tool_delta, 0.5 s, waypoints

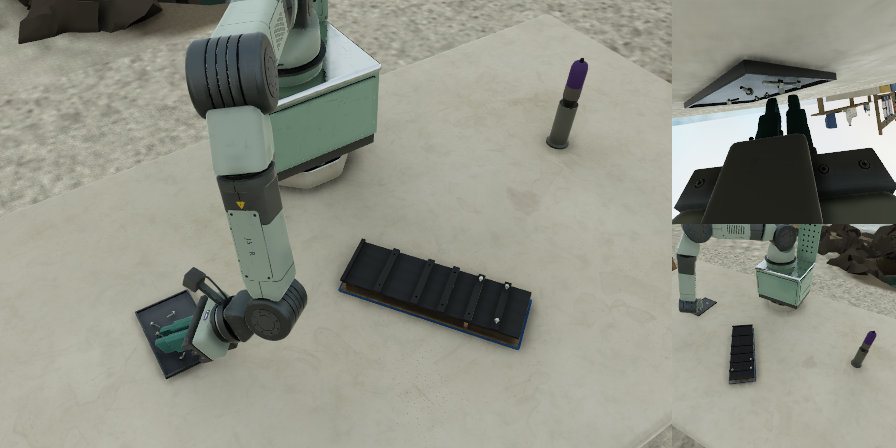R -275 868 585, -82 55 13, -16 0 -99, 11. Camera 898, -1 72 69, 100 1 0

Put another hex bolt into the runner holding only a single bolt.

R507500506500500500500
